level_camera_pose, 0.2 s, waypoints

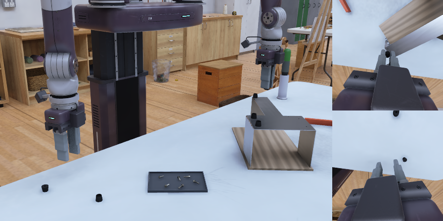R -243 387 812, 0 100 0, -40 0 -92, 34. L 348 303 1181, 0 100 0, -70 0 -71, 14. Base. Camera 1231, 0 32 95, 100 -1 0
R439597453500600500460500408034 L587576545500600500430500429014 B500500500

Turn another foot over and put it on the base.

R434598449500600500456500410034 L587576545501600500430501429000
